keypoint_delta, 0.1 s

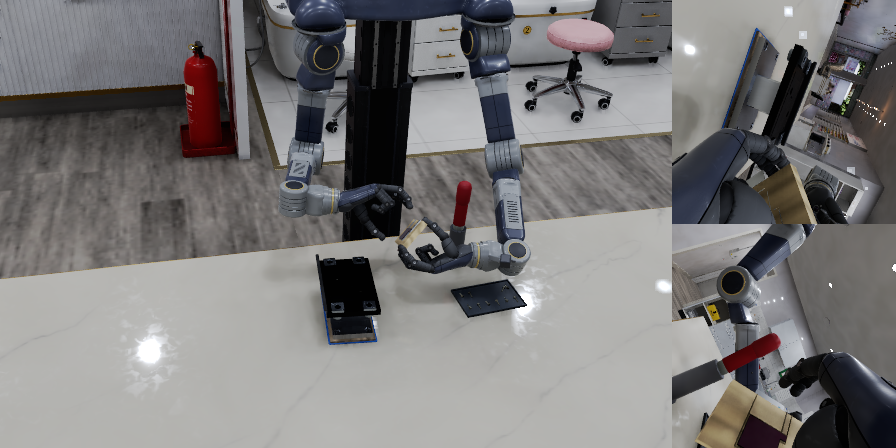R 154 993 1458, 77 57 -29, 64 -64 42, 80, tips 15 -1 125, 24 94 126, 6 94 125, -10 40 66, -21 39 60. L 199 1002 1402, -77 -58 29, 64 -64 43, 64, tips 14 -5 125, 23 -83 125, 6 -84 125, -10 -43 56, -22 -42 51. Base. Camera 1149, 1 57 82, 100 -2 0

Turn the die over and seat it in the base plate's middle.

R501501499t500500500i500500500m500500500r500500500l500500500 L500500500491509494510490506t502468496i500517498m500516497r500500500l500500500 B500500500
